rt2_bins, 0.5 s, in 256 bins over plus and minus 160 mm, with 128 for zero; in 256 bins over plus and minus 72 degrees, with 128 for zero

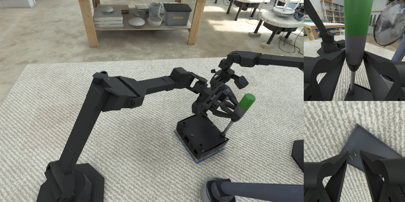R 470 -177 42, 7 4 -100, 57 -82 1, 22. L 182 -82 208, -76 -64 -14, -64 77 0, 32. Camera -121 261 625, 67 -13 -73, -14 -99 5

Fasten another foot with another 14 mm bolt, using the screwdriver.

0 128 128 128 128 128 128 170 130 128 128 128 128 128 150
